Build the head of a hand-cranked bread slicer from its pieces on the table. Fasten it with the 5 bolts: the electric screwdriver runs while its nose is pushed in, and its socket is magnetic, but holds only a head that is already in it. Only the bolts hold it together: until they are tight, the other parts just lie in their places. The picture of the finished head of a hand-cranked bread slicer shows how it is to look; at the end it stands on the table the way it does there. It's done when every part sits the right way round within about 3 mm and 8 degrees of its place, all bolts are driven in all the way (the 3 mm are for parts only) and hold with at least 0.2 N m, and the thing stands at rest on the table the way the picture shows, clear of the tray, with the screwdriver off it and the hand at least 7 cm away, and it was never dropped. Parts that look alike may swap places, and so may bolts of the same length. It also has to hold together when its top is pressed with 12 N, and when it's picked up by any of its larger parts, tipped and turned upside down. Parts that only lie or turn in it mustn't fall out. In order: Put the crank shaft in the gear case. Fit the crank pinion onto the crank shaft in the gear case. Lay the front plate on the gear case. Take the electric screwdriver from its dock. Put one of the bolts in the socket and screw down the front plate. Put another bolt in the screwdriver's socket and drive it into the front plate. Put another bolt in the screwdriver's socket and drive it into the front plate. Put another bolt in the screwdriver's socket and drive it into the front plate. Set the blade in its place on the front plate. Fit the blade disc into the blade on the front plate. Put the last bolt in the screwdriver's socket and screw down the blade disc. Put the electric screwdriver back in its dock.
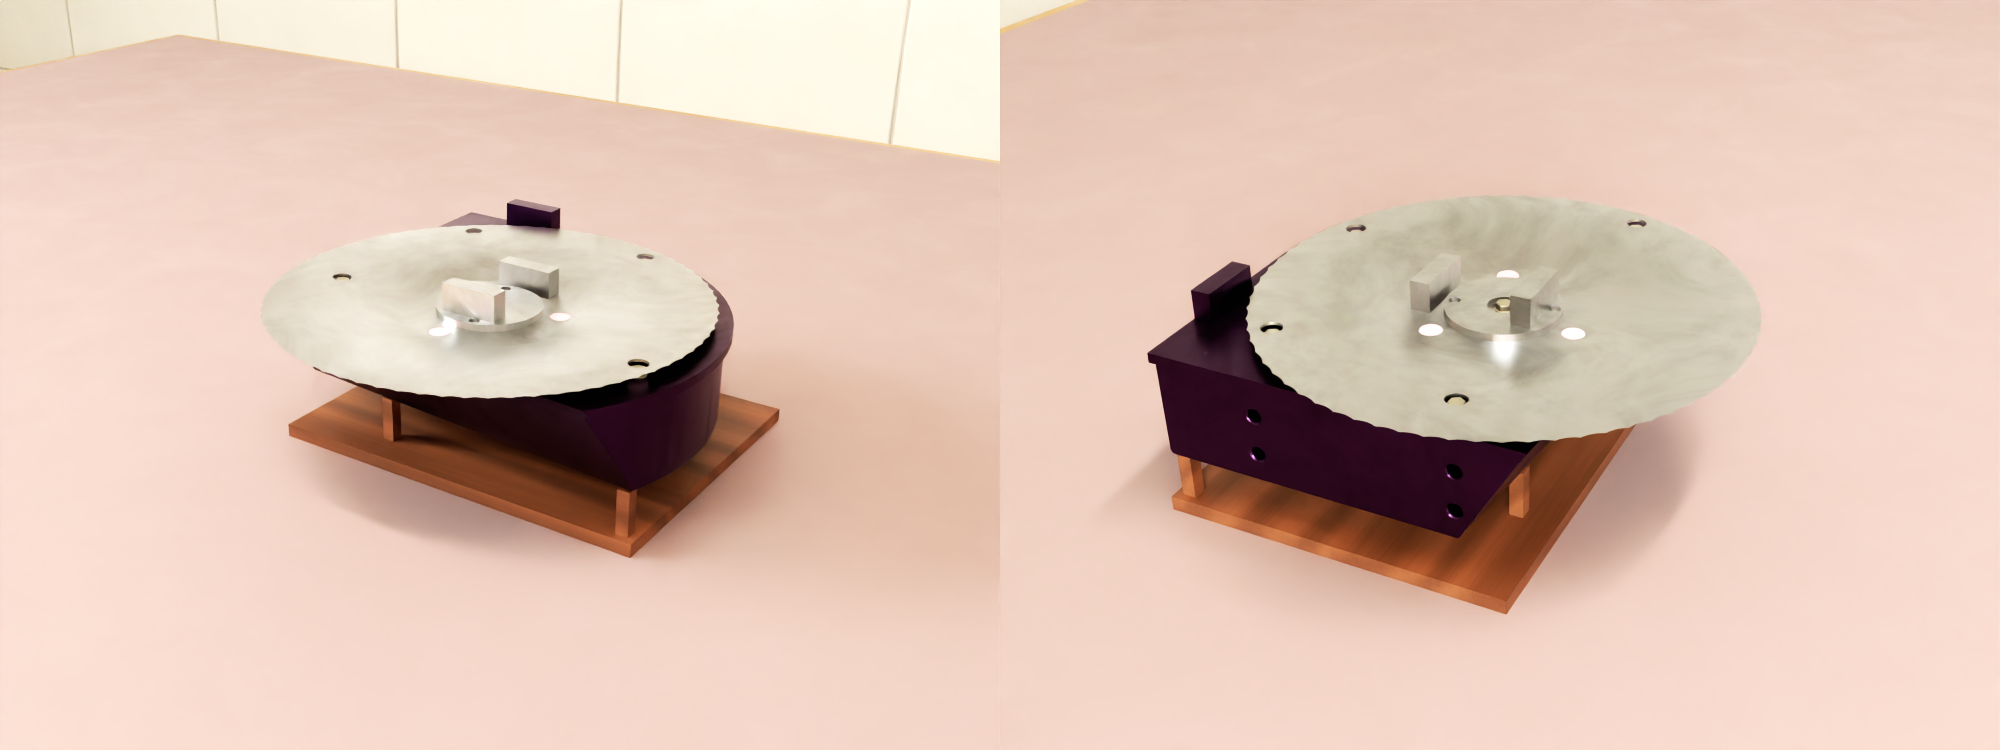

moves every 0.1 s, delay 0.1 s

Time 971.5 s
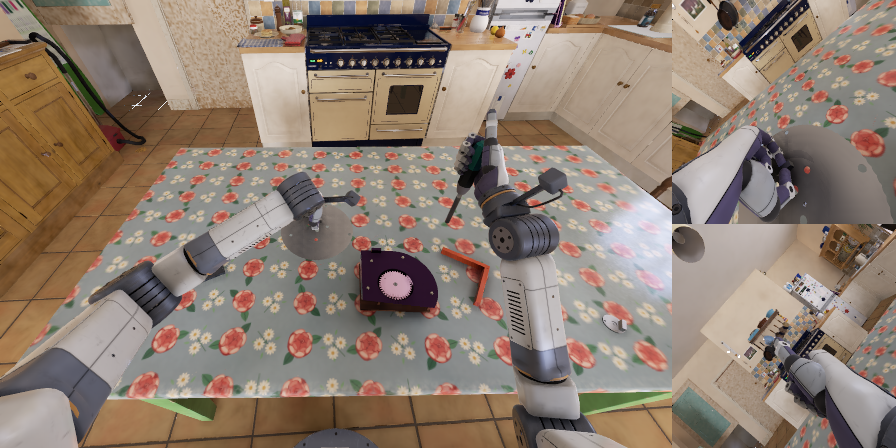C547 R556565368425487565566483573000t568594579i522540570m505535566r489533564l473536566e582631257 L486629372500600504504504400000t519462606i519443607m507455563r490457556l478458551e415600301

B501435501
B500435500
B500438500
B501444500
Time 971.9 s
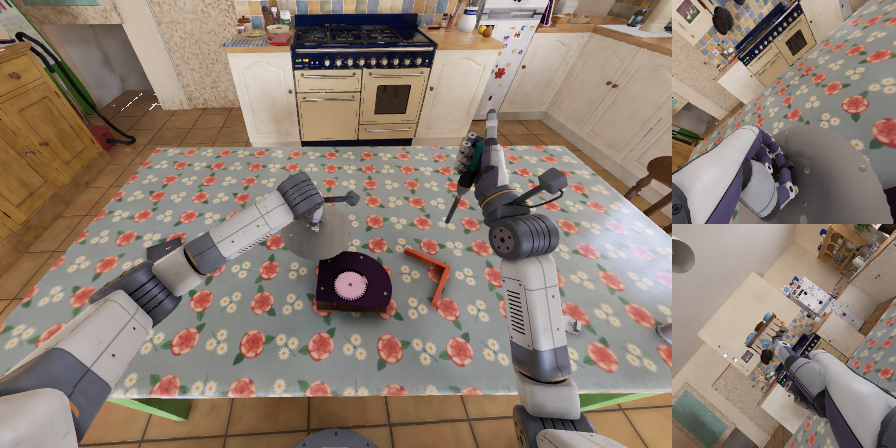C547 R555566368425487565566484573000t568594579i522540570m505535566r489533564l473536566e581631257 L486629372500600504504504400000t519462606i519443607m507455563r490457556l478458551e414600301

B501451501
B500459501
B500470500
B501482500
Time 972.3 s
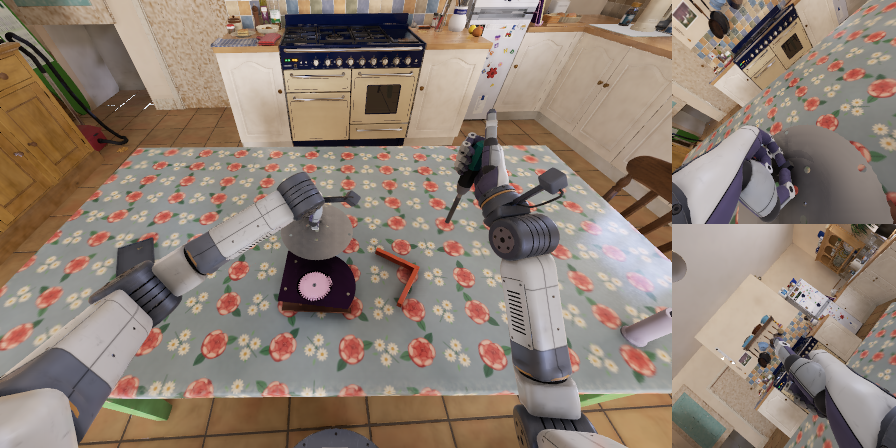C547 R555566368425487564566484573000t568594579i522540570m505535566r489533564l473536566e583631257 L485629372500600504504504400000t519462606i519443607m507455563r490457556l478458551e416600301

B500502500
hold
hold
hold
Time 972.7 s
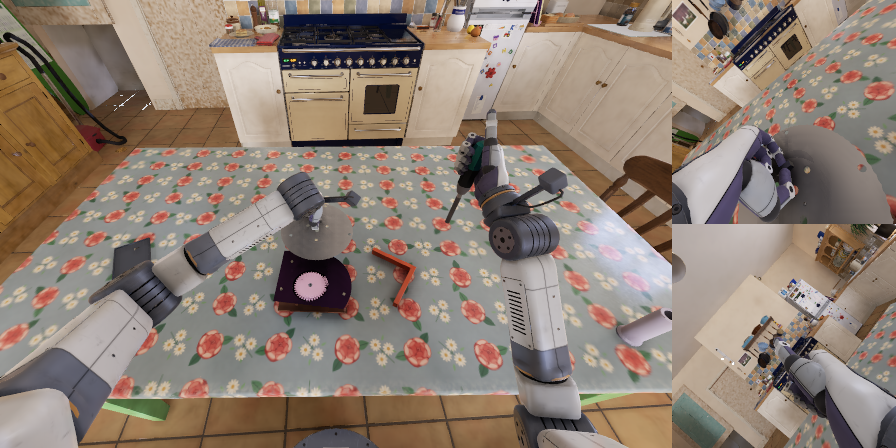C547 R556565368425487564566483574000t568594579i522540570m505535566r489533564l473536566e586631257 L486629372500600504504504400000t519462606i519443607m507455563r490457556l478458551e419600301

hold
hold
hold
hold
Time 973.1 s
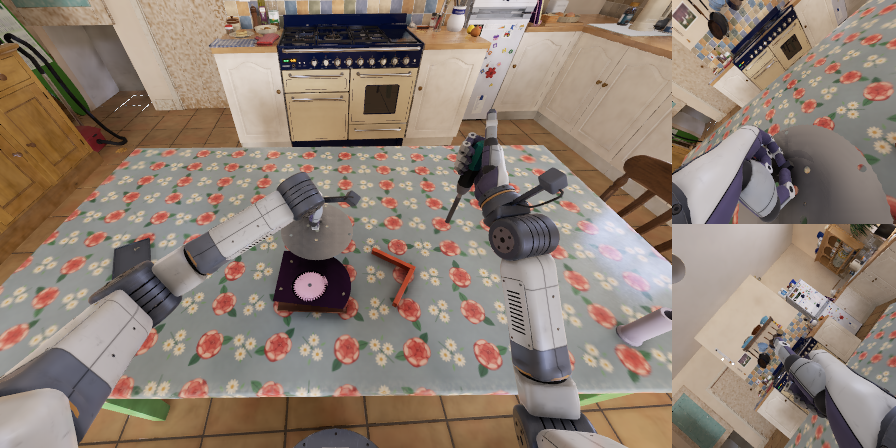C547 R555566368425487565566484573000t568594579i522540570m505535566r489533564l473536566e584631257 L485629372500600504504504400000t519462606i519443607m507455563r490457556l478458551e417600301

hold
hold
hold
hold
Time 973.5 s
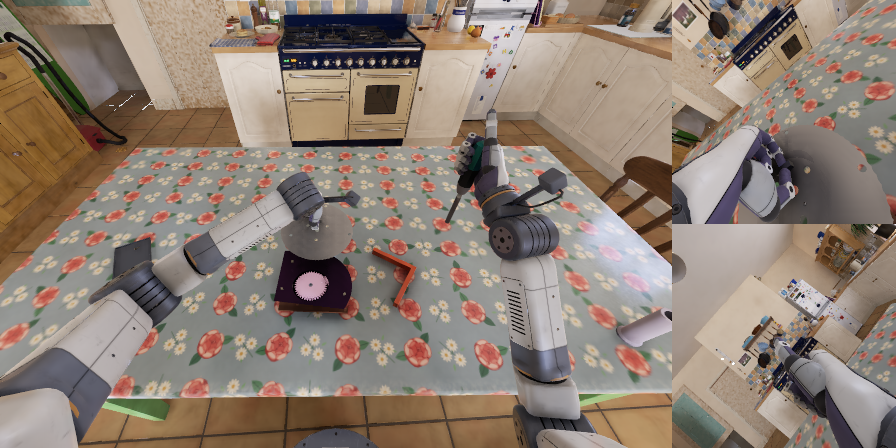C547 R555566368425487565566484573000t568594579i522540570m505535566r489533564l473536566e585631257 L485629372500600504504504400000t519462606i519443607m507455563r490457556l478458551e418600301

hold
hold
hold
hold
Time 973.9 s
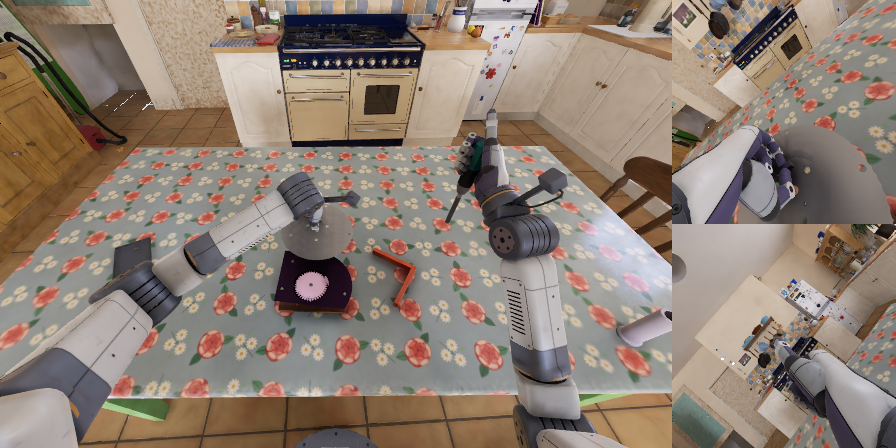C547 R556566368425487565566483573000t568594579i522540570m505535566r489533564l473536566e585631257 L486629372500600504504504400000t519462606i519443607m507455563r490457556l478458551e418600301

hold
hold
B500502500
B500508500
B500515500
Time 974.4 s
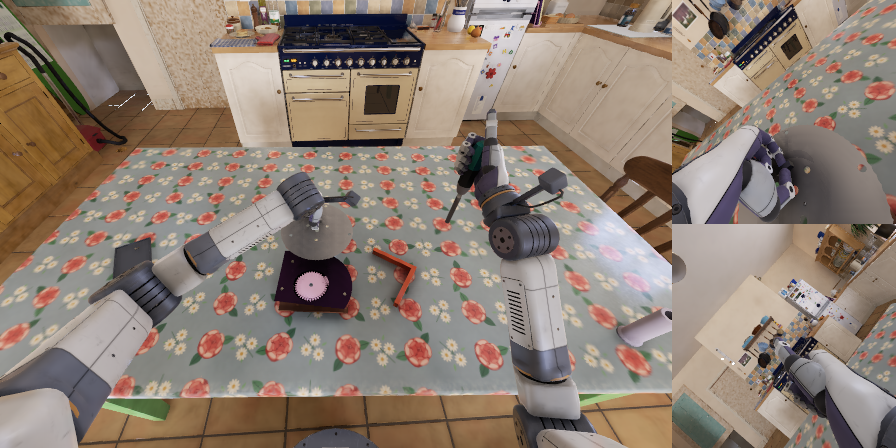C547 R555566368425487565566484573000t568594579i522540570m505535566r489533564l473536566e585631257 L485629372500600504504504400000t519462606i519443607m507455563r490457556l478458551e418600301

B500520500
B500522499
B500524499
Lt502480486 B500525499
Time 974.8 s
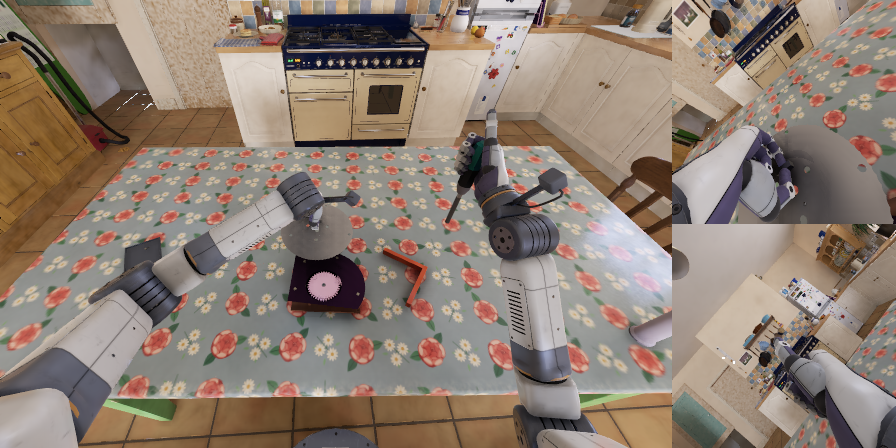C547 R556566368425487564566483573000t568594579i522540570m505535566r489533564l473536566e587631257 L486629372500600504504504400000t519462606i519443607m507455563r490457556l478458551e420600301

B500527500
B499529500
B500500500
hold
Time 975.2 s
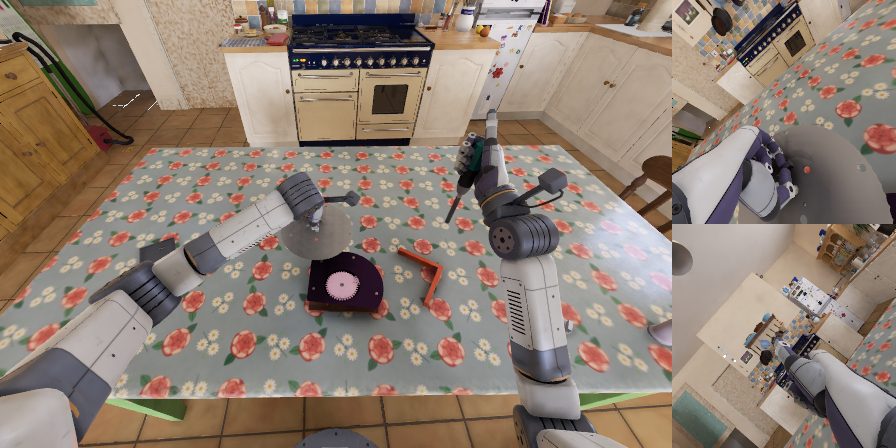C547 R556566368425487564566483573000t568594579i522540570m505535566r489533564l473536566e587631257 L486629372500600504504504400000t519462606i519443607m507455563r490457556l478458551e420600301

hold
hold
hold
hold
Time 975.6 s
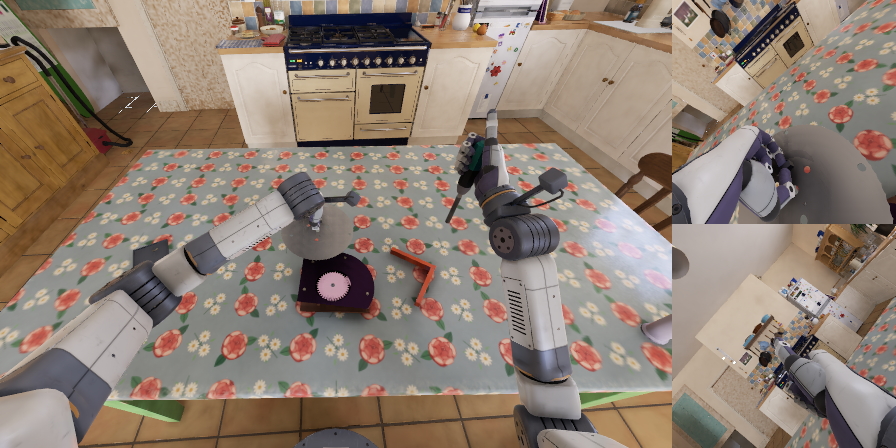C547 R555566368425486564566484574000t568594579i522540570m505535566r489533564l473536566e583631257 L485629372499600504504504400000t519462606i519443607m507455563r490457556l478458551e416600301

hold
hold
hold
hold
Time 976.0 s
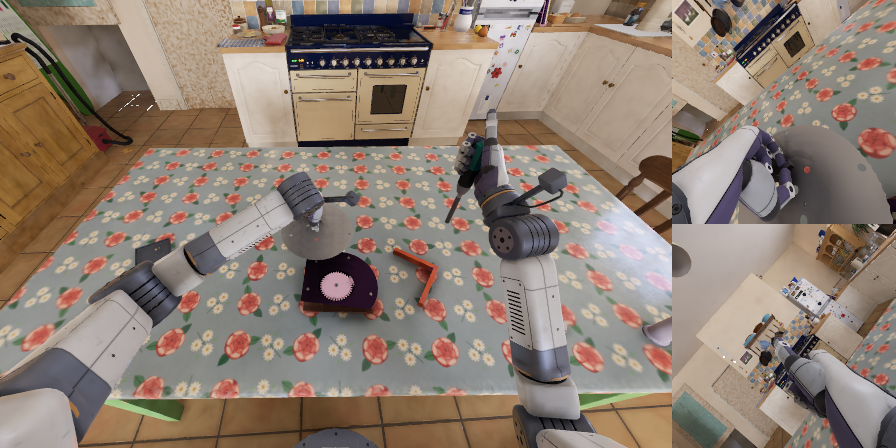C547 R555566368425486565566484573000t568594579i522540570m505535566r489533564l473536566e584631257 L485629372500600504504504400000t519462606i519443607m507455563r490457556l478458551e417600301

hold
hold
hold
hold
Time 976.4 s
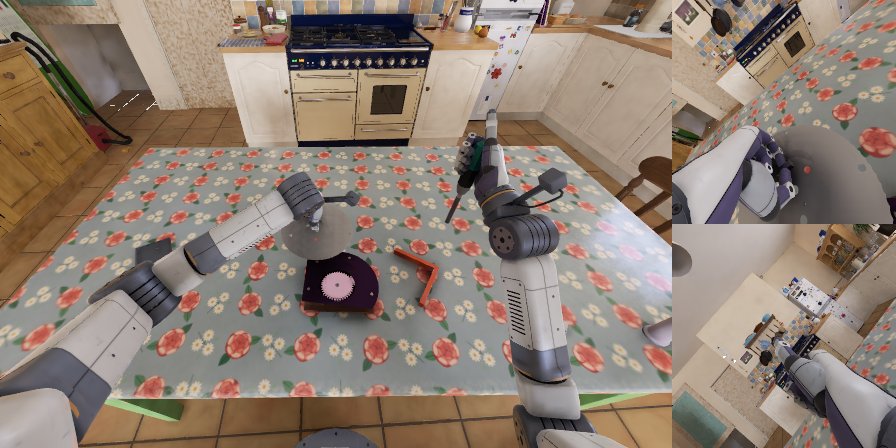C547 R556566368425487565566483573000t568594579i522540570m505535566r489533564l473536566e585631257 L486629372500600504504504400000t519462606i519443607m507455563r490457556l478458551e418600301

hold
hold
hold
hold
hold
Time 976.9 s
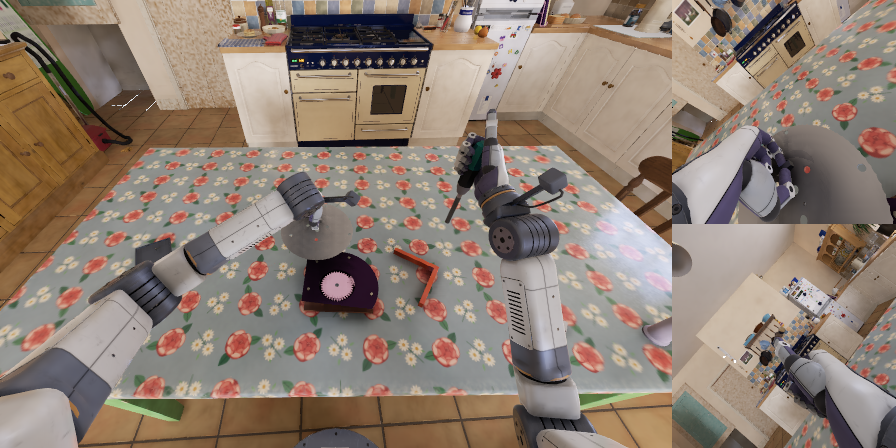C547 R556566368425487565566483573000t568594579i522540570m505535566r489533564l473536566e585631257 L486629372500600504504504400000t519462606i519443607m507455563r490457556l478458551e418600301

Lt501481486
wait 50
L500499498
L503499490499501500500
L508500480
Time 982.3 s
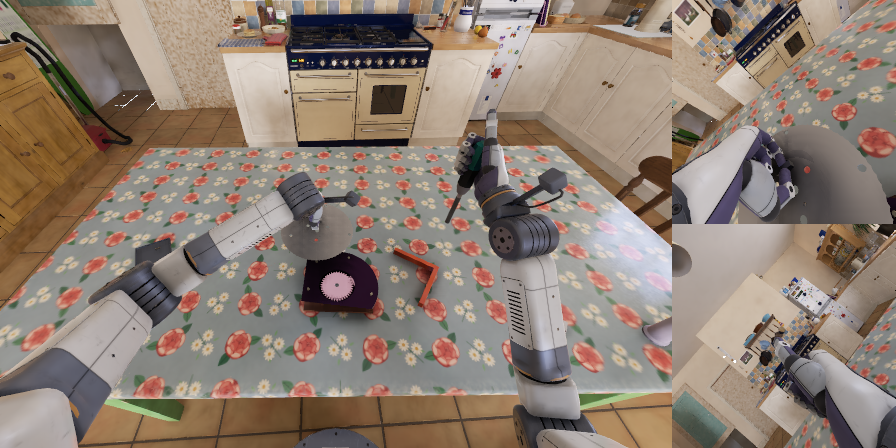C547 R556566368425487565566483573000t568594579i522540570m505535566r489533564l473536566e585631257 L486629371500600504504504400000t519462606i519443607m507455563r490457556l478458551e418600301

L512502472498502500500
L515503468498502500500
L515504466497502500500
L515504464497502500500
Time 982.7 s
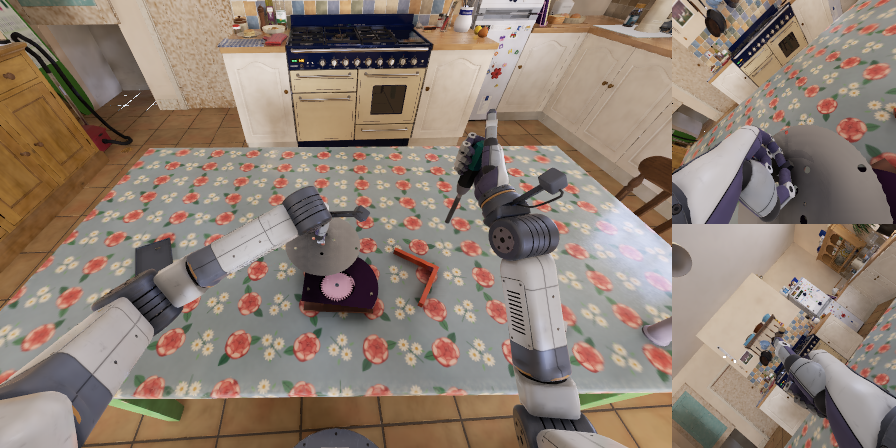C547 R556566368425487564566483573000t568594579i522540570m505535566r489533564l473536566e585631257 L491630359500600502501502400000t519462606i519443607m507455563r490457556l478458551e418603299

L515503464497503500500e504507495
L517503464497503500500
L516505468498502500500
L513509472498502500500
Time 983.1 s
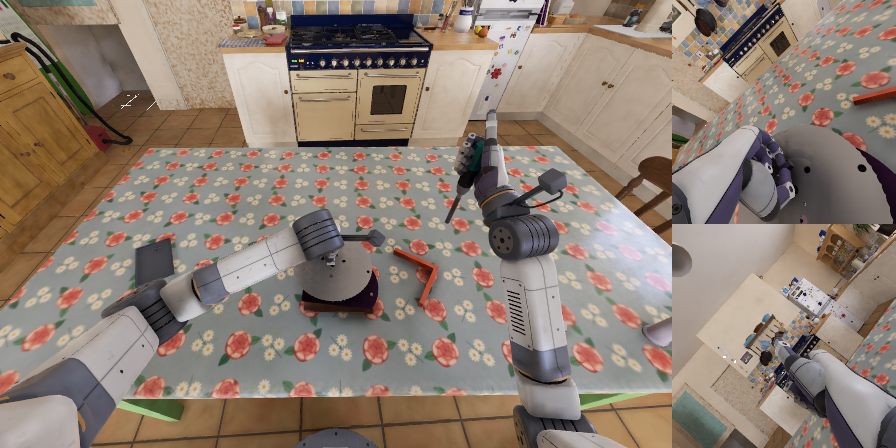C547 R556566368425487564566483573000t568594579i522540570m505535566r489533564l473536566e585631257 L498632344500600498498498400000t519462606i519443607m507455563r490457556l478458551e420607297

L507512484
L502513495
L499509500
hold
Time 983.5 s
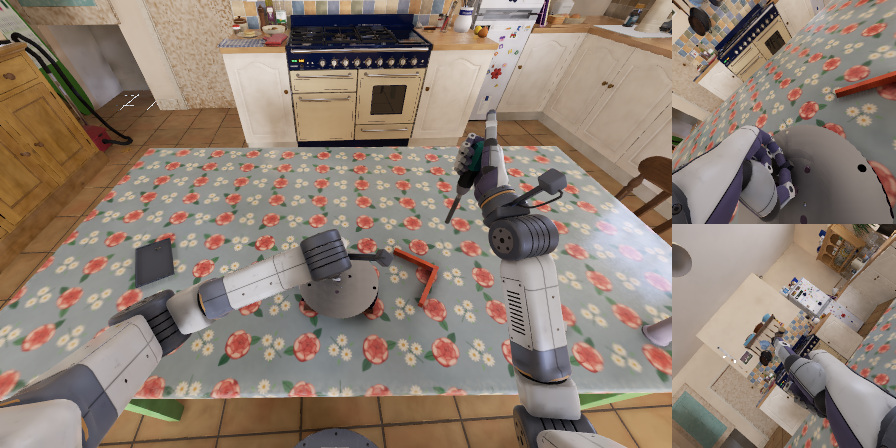C547 R556566368425487565566483573000t568594579i522540570m505535566r489533564l473536566e585631257 L500637339500600497496497400000t519462606i519443607m507455563r490457556l478458551e422611294

L500500500
hold
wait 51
L499499499501501499500
L499499498503502497500
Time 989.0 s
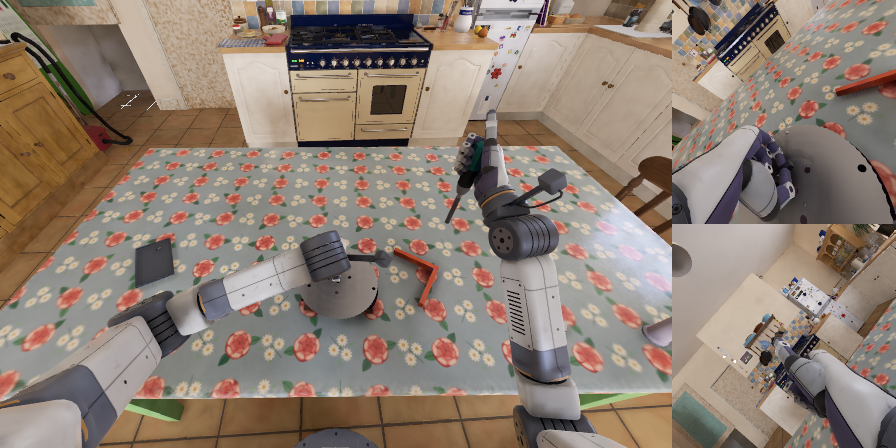C547 R556566368425487565566483573000t568594579i522540570m505535566r489533564l473536566e585631257 L500638339500600497496497400000t519462606i519443607m507455563r490457556l478458551e422611294

L498500498505504496500
L498501498506504496500e485500494
L500502498505503497500
L501504499502502498500
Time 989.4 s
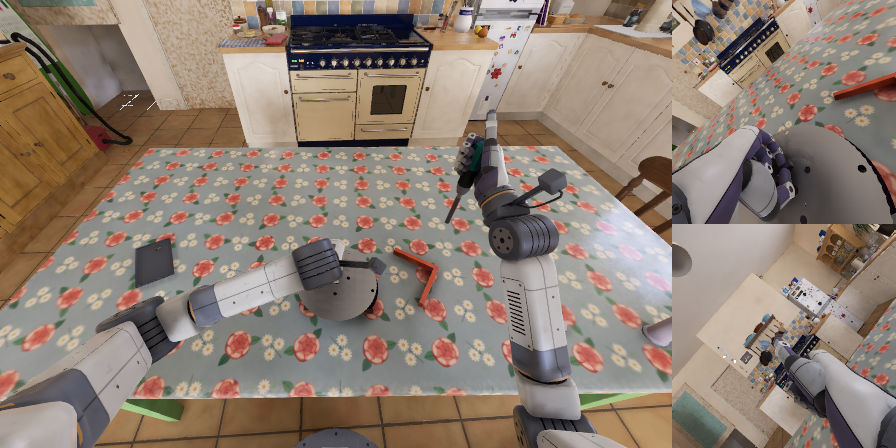C547 R556566368425487564566483573000t568594579i522540570m505535566r489533564l473536566e585631257 L500638338505600503492504400000t519462606i519443607m507455563r490457556l478458551e417612291

L501503500
hold
hold
hold
